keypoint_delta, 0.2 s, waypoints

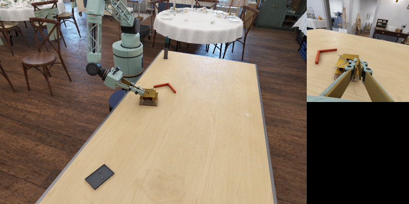R -67 763 1146, 89 43 -13, -15 0 -99, 6. Base. Camera 867, 1 59 80, 100 -2 0

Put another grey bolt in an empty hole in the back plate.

R500501499498502495500502506 B500500500
